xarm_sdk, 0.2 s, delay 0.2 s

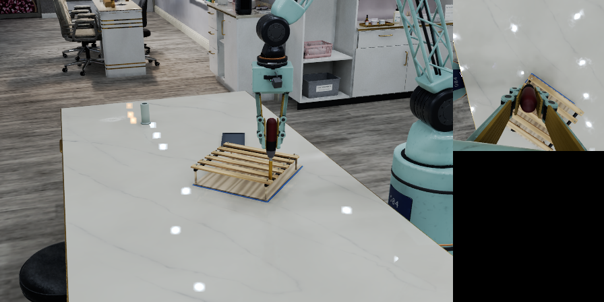R 575 -80 197, 0 0 -100, 95 -32 0, 32. Base. Camera 1163 1347 786, -27 -88 -38, -95 30 -1
arm.set_servo_cartesian([574.7, -80.3, 196.5, -179.8, -0.2, 71.4])
arm.set_gripper_position(153)
base.move(0.0, 0.0, 0.0)

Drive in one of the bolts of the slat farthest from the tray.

arm.set_servo_cartesian([583.6, -71.4, 215.6, -180.0, 0.4, 71.4])
arm.set_gripper_position(71)
base.move(0.1, -0.2, 0.0)
